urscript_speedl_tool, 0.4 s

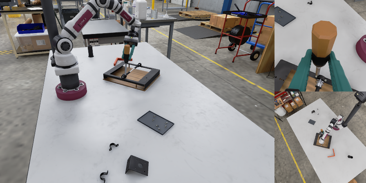R -58 386 1021, -21 59 -78, -98 -9 20, 30. Camera 575, 1 52 86, 100 -1 0

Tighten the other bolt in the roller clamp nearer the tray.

speedl(in_tool([-0.006, -0.002, 0.005, 0.00, 0.00, 0.00]), a=5)
rq_move(254)
